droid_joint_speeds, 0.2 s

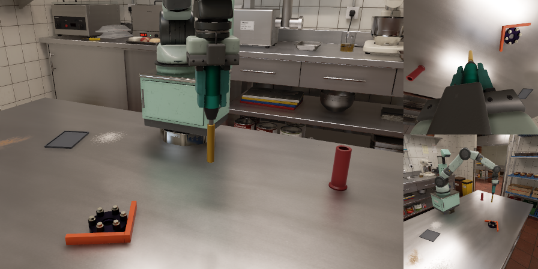R joints -30 39 9 82 -7 60 7, 449 293 287, -1 -1 -100, 56 -83 0, 33. Camera 1083 568 480, -84 -40 -36, -42 91 0

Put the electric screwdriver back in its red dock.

[-0.39, -0.03, 0.03, -0.08, -0.01, 0.11, 0.41, 1.00]
